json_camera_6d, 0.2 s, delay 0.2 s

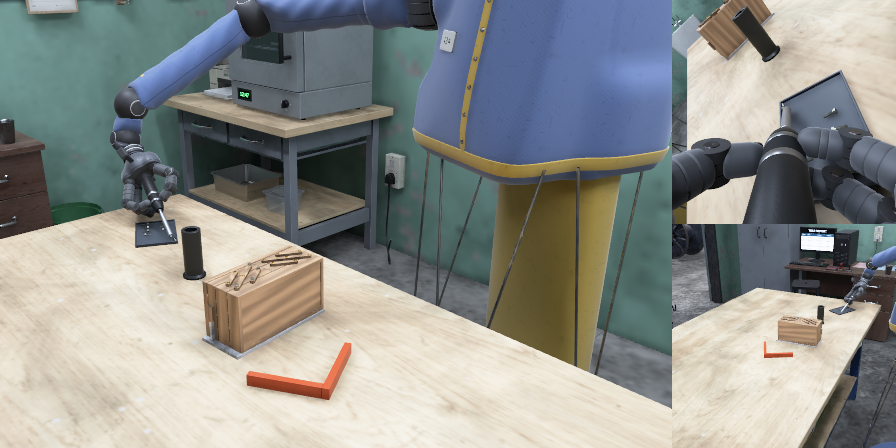R -438 -48 1587, 48 68 -55, -79 61 6, 16, tips 0 -24 159, 15 18 159, -15 11 160. Base. Camera 593, 0 -93 -37
{"arm": {"position": [-0.438, -0.048, 1.587], "rotation": [-0.381, -0.403, -0.832, -0.788, 0.612, 0.064], "gripper": 0.016, "thumb": [0.000, -0.024, 0.159], "index": [0.015, 0.018, 0.159], "middle": [-0.015, 0.011, 0.160]}, "base": [0.000, 0.000, 0.000]}

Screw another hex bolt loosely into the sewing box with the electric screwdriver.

{"arm": {"position": [-0.433, -0.041, 1.588], "rotation": [-0.380, -0.402, -0.833, -0.790, 0.610, 0.065], "gripper": 0.001, "thumb": [0.000, -0.012, 0.153], "index": [0.015, 0.003, 0.151], "middle": [-0.015, 0.005, 0.156]}, "base": [0.000, 0.000, 0.000]}
